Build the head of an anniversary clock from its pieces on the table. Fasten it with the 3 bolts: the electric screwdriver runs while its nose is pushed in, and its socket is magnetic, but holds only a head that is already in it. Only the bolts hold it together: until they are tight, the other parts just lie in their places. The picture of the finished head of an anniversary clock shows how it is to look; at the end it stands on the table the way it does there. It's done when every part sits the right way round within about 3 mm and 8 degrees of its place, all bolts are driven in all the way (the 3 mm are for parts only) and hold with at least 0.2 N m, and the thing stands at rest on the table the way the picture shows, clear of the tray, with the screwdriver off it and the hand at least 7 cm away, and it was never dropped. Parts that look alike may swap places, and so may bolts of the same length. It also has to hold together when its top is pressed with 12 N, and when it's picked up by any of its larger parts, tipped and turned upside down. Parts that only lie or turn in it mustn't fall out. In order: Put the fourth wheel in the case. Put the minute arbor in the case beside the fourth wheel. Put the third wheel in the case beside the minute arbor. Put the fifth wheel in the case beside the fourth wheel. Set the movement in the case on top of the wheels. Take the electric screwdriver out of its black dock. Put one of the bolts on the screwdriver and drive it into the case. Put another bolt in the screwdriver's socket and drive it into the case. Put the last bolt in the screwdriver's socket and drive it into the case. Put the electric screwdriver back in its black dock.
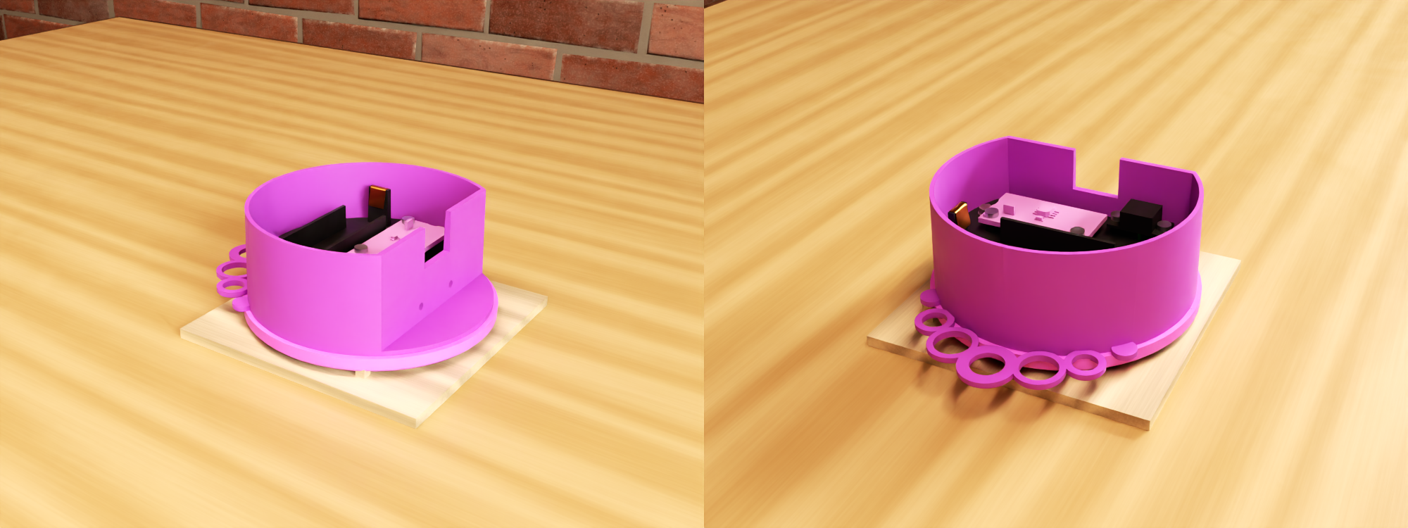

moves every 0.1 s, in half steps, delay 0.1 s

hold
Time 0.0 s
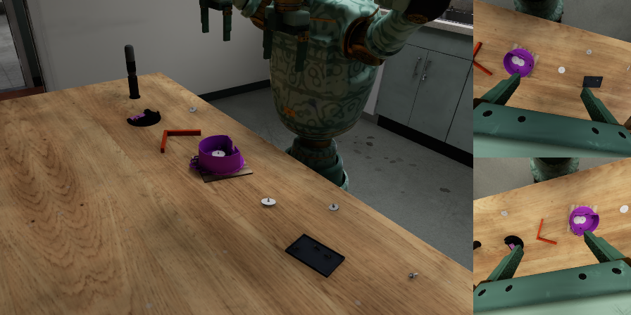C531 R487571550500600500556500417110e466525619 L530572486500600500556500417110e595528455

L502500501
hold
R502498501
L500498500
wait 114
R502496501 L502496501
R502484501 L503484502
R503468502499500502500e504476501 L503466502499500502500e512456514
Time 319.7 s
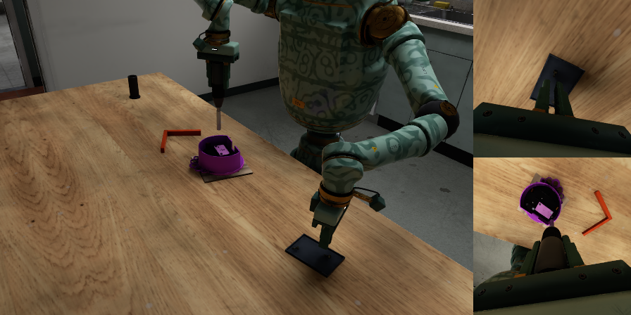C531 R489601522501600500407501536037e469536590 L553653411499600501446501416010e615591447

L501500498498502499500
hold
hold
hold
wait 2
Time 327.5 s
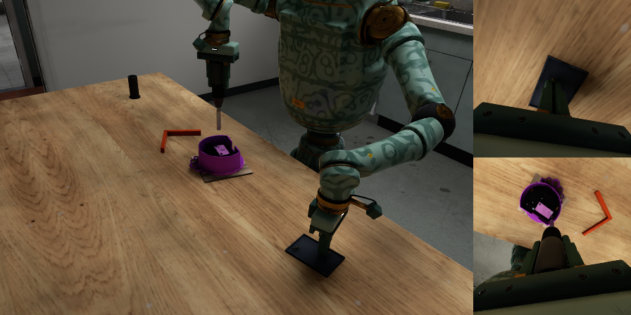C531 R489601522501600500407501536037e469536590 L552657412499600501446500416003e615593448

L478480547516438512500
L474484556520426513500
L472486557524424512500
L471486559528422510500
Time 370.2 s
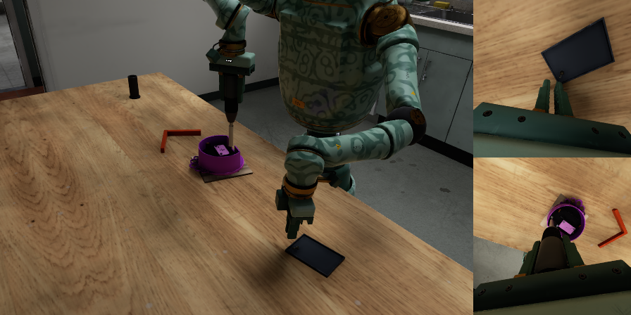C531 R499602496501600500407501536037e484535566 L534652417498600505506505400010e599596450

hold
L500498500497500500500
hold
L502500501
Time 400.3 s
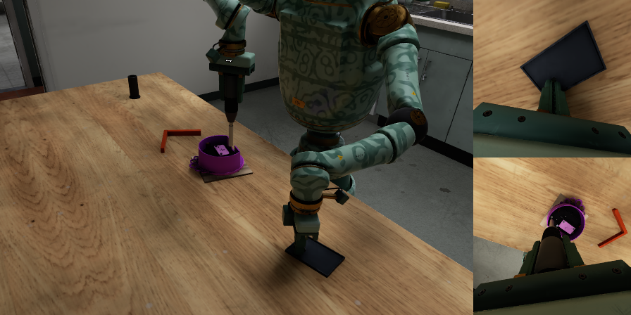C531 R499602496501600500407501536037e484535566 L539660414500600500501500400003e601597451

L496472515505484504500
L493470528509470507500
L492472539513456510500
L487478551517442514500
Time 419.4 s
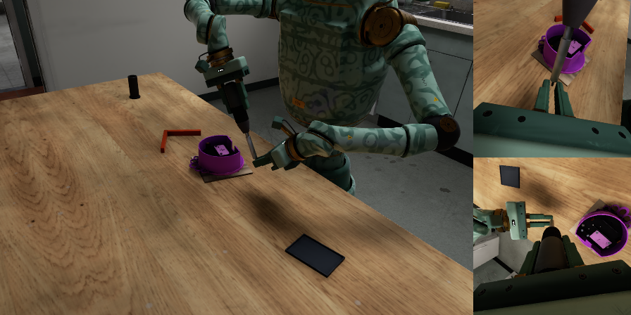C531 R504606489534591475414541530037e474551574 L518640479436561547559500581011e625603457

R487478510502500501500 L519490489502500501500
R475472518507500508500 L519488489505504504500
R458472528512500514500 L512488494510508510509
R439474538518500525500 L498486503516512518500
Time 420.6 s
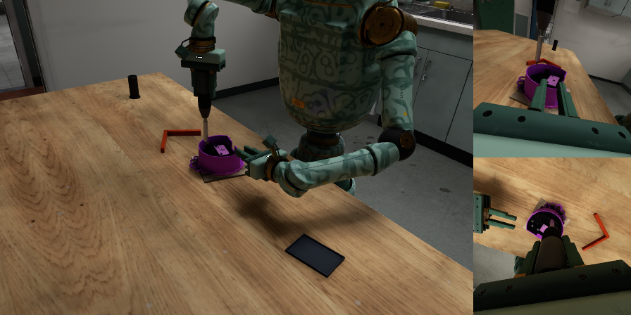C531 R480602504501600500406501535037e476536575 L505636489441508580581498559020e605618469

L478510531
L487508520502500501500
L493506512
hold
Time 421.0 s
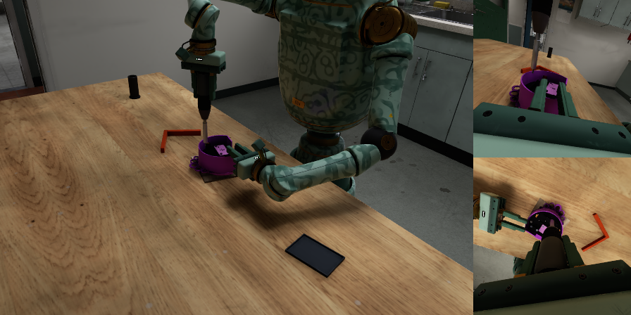C531 R480603504501600500406501535037e476537575 L500638495444500583583500556020e597621474

hold
hold
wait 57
R502498501 L502500501
R502502501 L500504500
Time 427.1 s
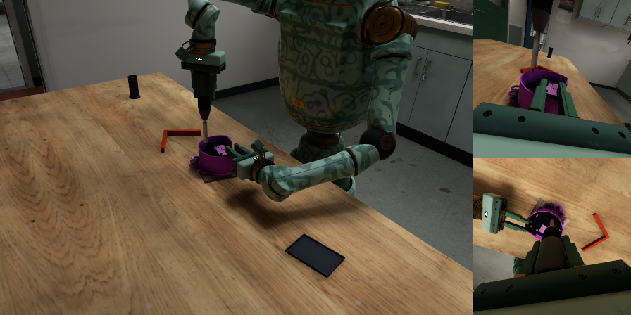C531 R480603504501600500406501535037e476537575 L500639496444500583583500556020e597621474

R502510501 L501508498
R500520500 L503510500
R500526500 L503508500
R502530501 L502506501
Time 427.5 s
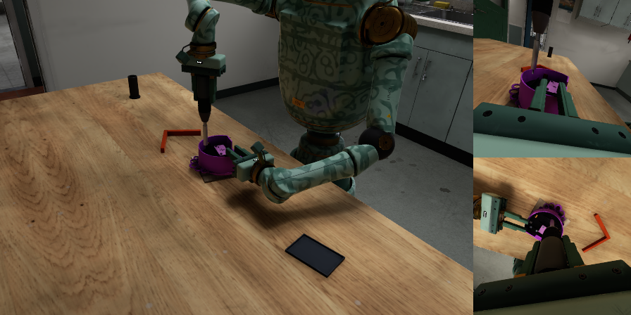C531 R480606504501600500406501535037e476538575 L500640496444500583583500556020e596621474

R503528502
R502522501
R500516500 L502502501498500499500
R500508500
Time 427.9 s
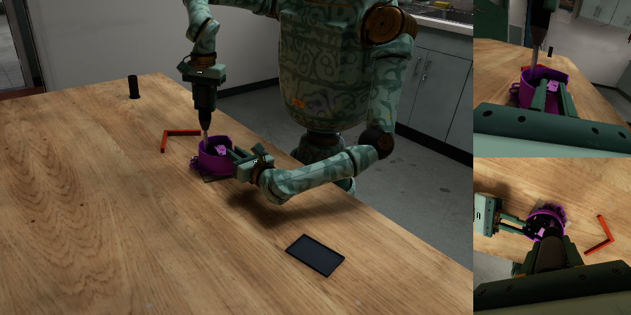C531 R480612504501600500406501535037e475542574 L500641496444499583583500556020e596621475

R502502501
R502502501
R500502500
R500502500
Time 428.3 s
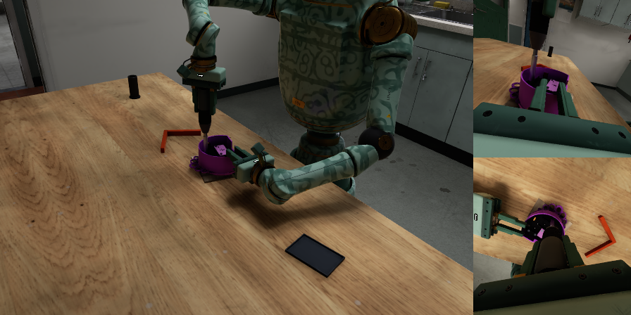C531 R480614504501600500407501535037e475543574 L500641496444500583583500556020e596621475

R502500501
hold
hold
hold
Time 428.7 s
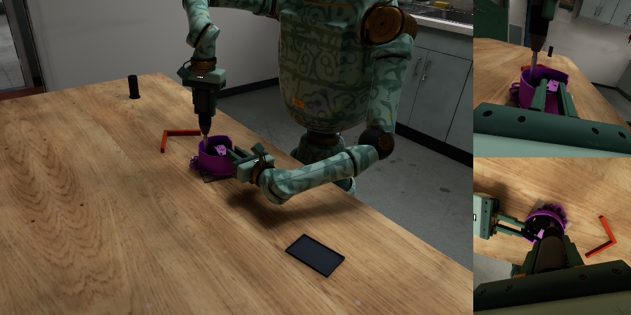C531 R480615504501600500406501535037e475544574 L500641496444500583583500556020e596621475

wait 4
R500500500
R499504502
R500508503
R500510503
hold
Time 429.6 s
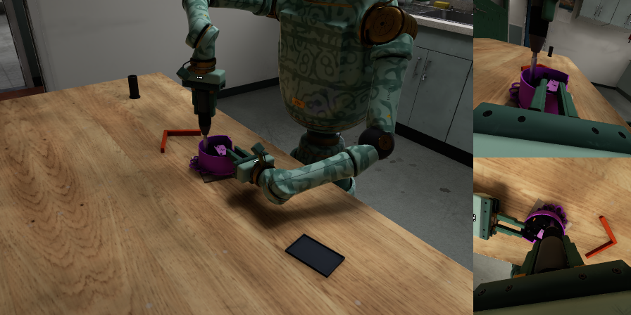C531 R480616504501600500407501536037e475544574 L500641496443500583583500557020e596621475

R500506500
hold
hold
R499506502
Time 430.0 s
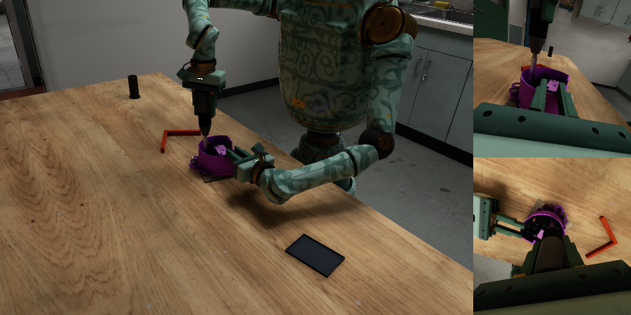C531 R480616504501600500407501536037e475544574 L500641496443500582582500557019e596621475

R499508502
hold
hold
hold
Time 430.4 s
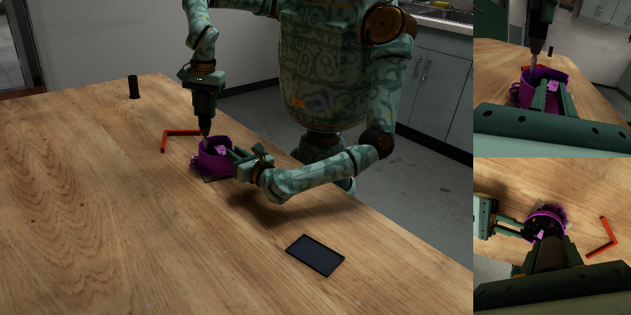C531 R480617504501600500407501535037e475545574 L500641496443500582582500557019e596621475

hold
hold
R502508501
hold
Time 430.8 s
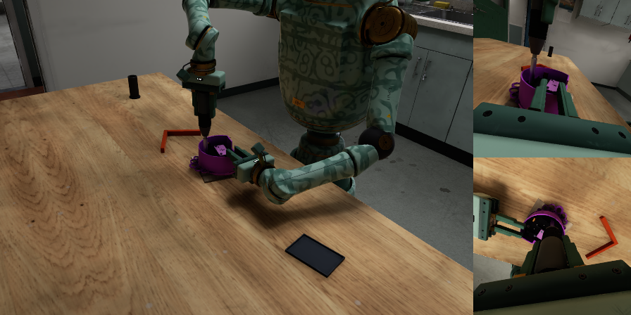C531 R480617504501600500407501536037e475545574 L500641496443500582582500557020e596621475

hold
hold
R499506502
hold
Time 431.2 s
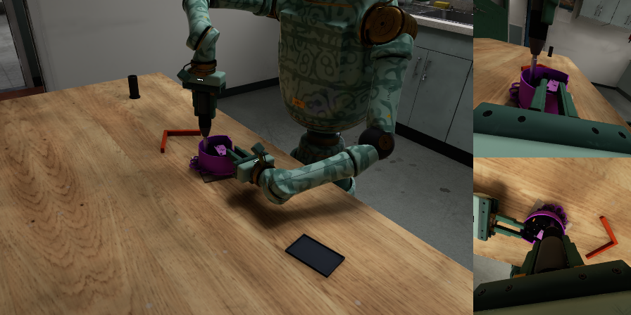C531 R480617504501600500407501535037e475545574 L500641496443500582582500557020e596621475

R500508500
hold
hold
hold
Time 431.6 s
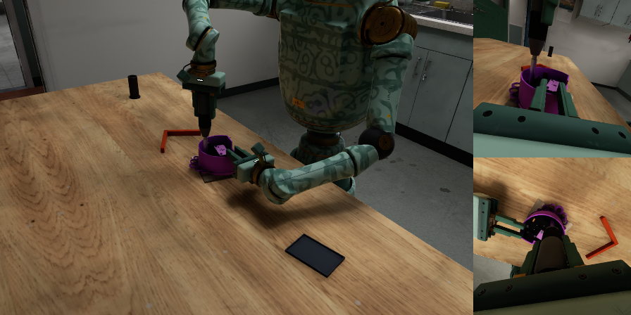C531 R480617504501600500407501536037e475545574 L500641496443500582582500557020e596621475

hold
hold
hold
R499508502
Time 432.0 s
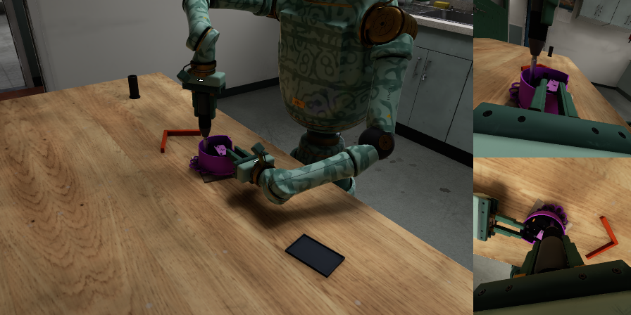C531 R480617504501600500407501536037e475545574 L500641496443500582582500557020e596621475

hold
hold
hold
hold
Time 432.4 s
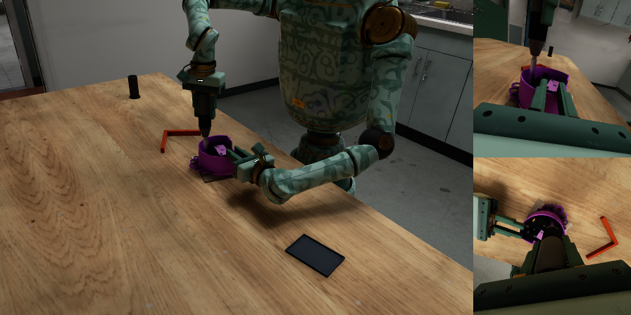C531 R480618504501600500407501535037e475545574 L500641496443500582582500557019e596621475

R502508501
hold
hold
L500502500
hold
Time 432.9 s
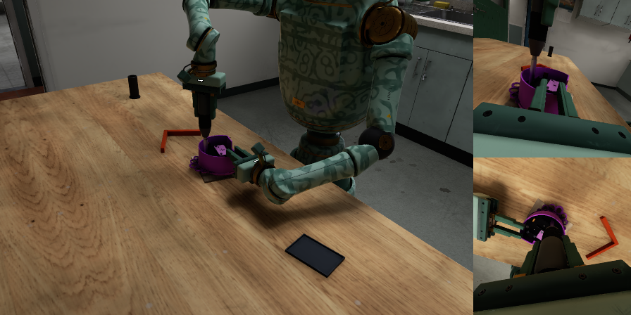C531 R480618504501600500407501536037e475545574 L500641496443500582582500557019e596621475

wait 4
L500504500
hold
R499506502 L500506500
R499504502
R499500502
R500496500
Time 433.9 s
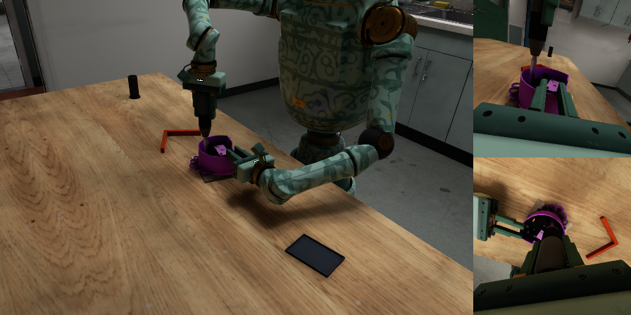C531 R480617504501600500407501535037e475545574 L500641496444499583583500556020e596621475

R500492500
R500488500
R500480500
R500472500
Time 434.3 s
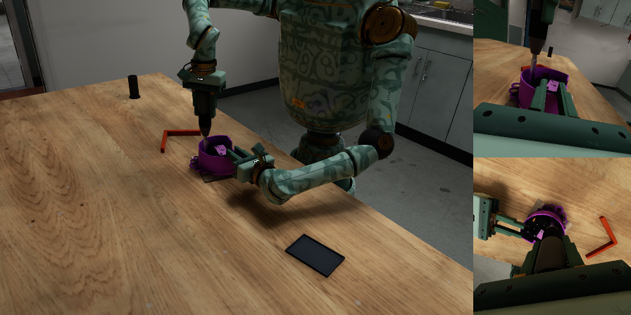C531 R480616504501600500406501535037e475544574 L500641496444499583583500556020e596621475

R500464500
R500456500
R500450500
R500454500
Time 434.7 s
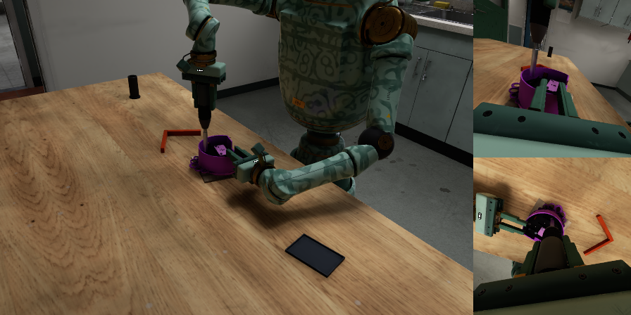C531 R480609504501600500406501535037e476540574 L500641496444499583583500556020e596621475

R498462499
R500474500
R500486500
R500494500
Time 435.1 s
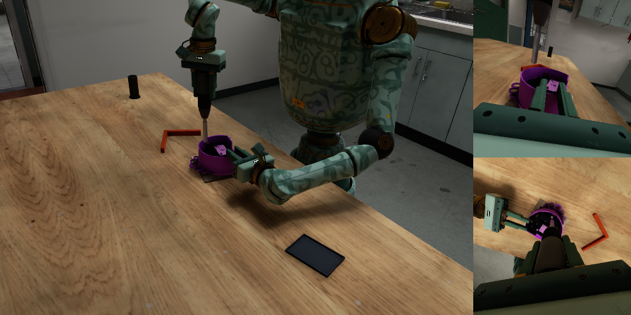C531 R480602504501600500406501535037e477536575 L500641496444499583583500556020e596621475

hold
hold
Le502494491
hold
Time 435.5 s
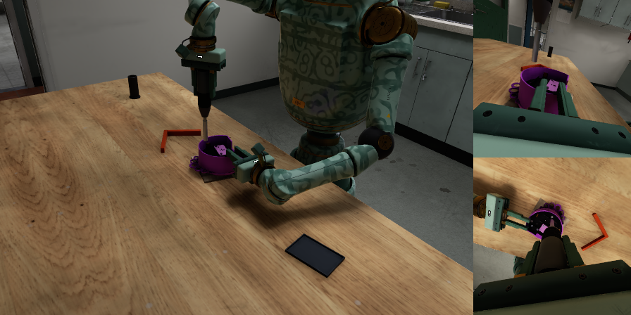C531 R480601504501600500406501535037e477536575 L500641496444499583583500556020e596621475

hold
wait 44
L500502500
L501494498
L510486487492500494500e516500492
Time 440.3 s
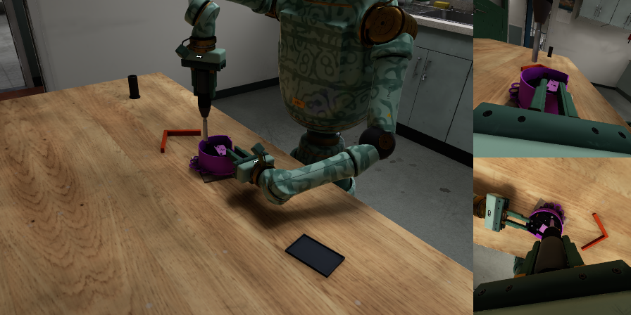C531 R480601504501600500406501535037e477536575 L500641496444500583583500556020e596620473

L525476466482500488500
L535476453477500484500
L533480455478500485500
L523488467485500490500
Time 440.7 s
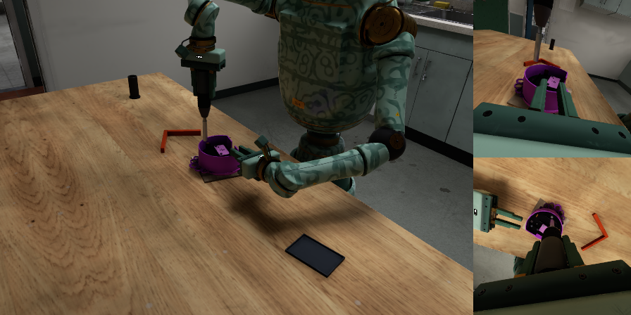C531 R480601504501600500406501535037e477536575 L504637490444513582582500557020e602617468

hold
L504498498498500499500
L502498501
hold
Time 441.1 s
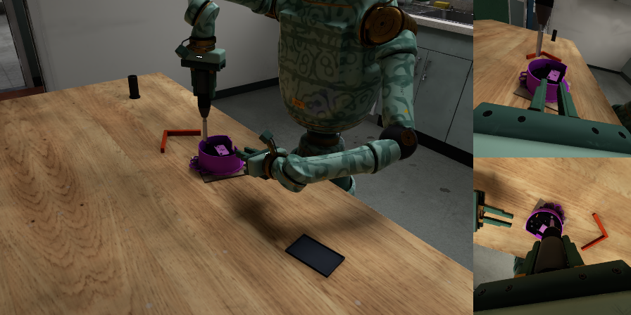C531 R480602504501600500406501535037e477536575 L507636485445521581582500557020e605614464

hold
B500498500
B500488500
B500473499
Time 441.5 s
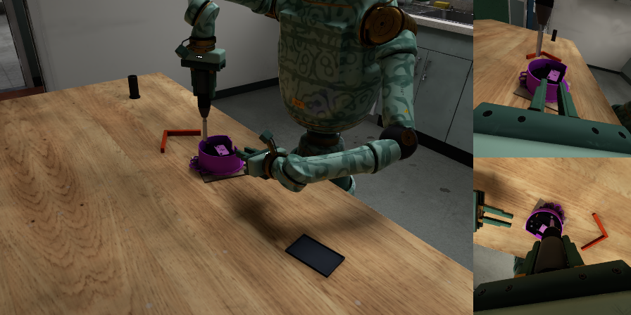C531 R479602505501600501406500535037e476536577 L506636486445520581582500557020e604614465

B500462499
R495496509 B500460498
B500468499
B500482500
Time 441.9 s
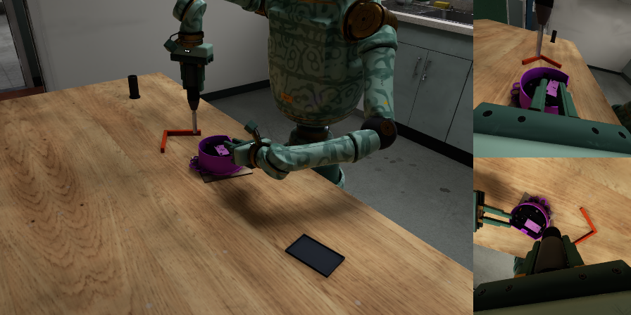C531 R469601519501600500407501536037e467536590 L496636500445521581583500556020e595614478

hold
hold
hold
hold
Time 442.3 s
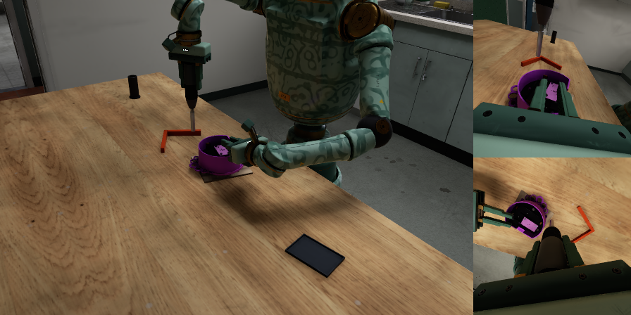C531 R469601519501600500407501536037e466536591 L496636501445521581583500556020e595614479

hold
hold
hold
hold
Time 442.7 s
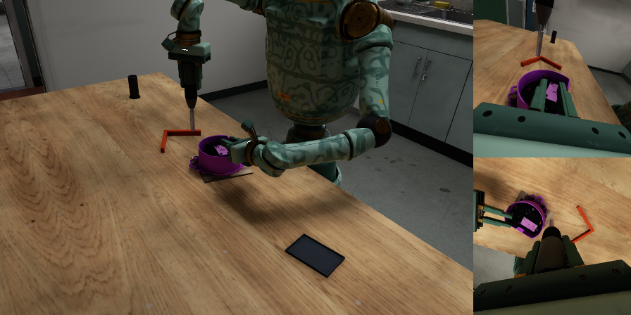C531 R469601520501600500407501536037e466536591 L496636501445521581583500556020e594614479

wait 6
R499496504 L502496501
R494496513 L502486501497500498500
R485496529 L502470501492500494500
R473494547 L500450500486500492500
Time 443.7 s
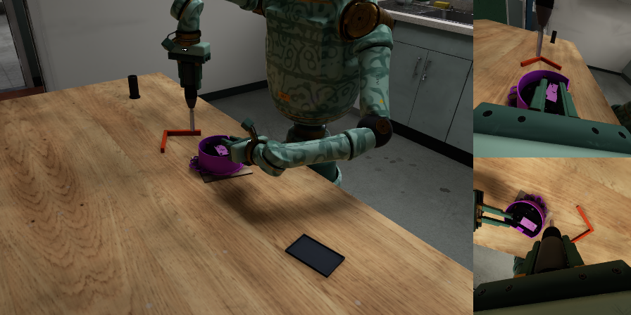C531 R468602521501600500407501536037e465535593 L496634501445523580583500556020e595613477

R463494565 L501432498483500489500
R454494581 L503420500482500488500
R449494590 L504418501480500487500
R448494594 L503420500480500487500
